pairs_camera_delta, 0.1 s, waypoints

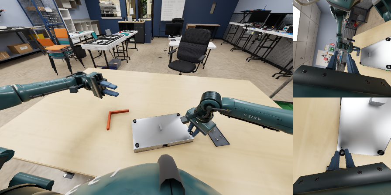R 227 172 486, -1 76 65, -50 -57 65, 18. L -136 -29 415, 91 27 -32, 1 76 65, 28. Base. Head 10 41. Camera 521, 0 -76 -66

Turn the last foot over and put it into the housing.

R: position x=-5 y=+8 z=+3 rotation rx=-0.2 ry=-0.2 rz=+0.1 grip=-4 | L: rotation rx=+0.0 ry=+0.1 rz=+0.1 | base forward=+0 left=+0 turn_left=+0.0 | head pan=-0.2 tilt=+0.0
